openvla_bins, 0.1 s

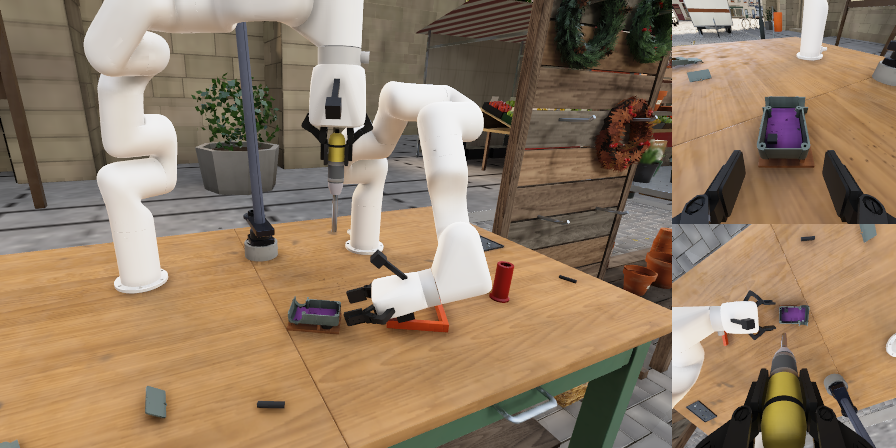R 1 -137 701, -3 94 34, -100 -5 7, 31. L 39 177 795, -94 27 19, 9 -33 94, 78. Camera 480, 3 -94 -33

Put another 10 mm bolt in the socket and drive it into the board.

137 143 131 128 128 128 0 143 122 131 127 131 120 215
